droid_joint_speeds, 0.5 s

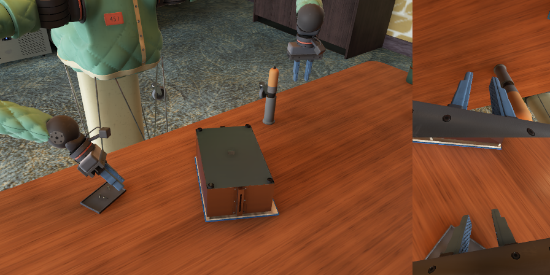R joints 78 73 -100 125 -118 33 -13, 668 -286 79, 47 47 -75, 87 -36 32, 34. L joints 97 72 -99 117 91 -87 15, 657 422 213, 0 0 -100, -50 -87 0, 28. Torso joints 642. Camera 1476 -539 791, -68 46 -57, 56 83 0

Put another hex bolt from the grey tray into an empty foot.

[-0.26, 0.30, -0.03, 0.00, 0.33, -0.64, 0.23, 0.69, 0.00, 0.00, 0.00, -0.01, 0.00, 0.00, 0.00, 0.74, 0.000]
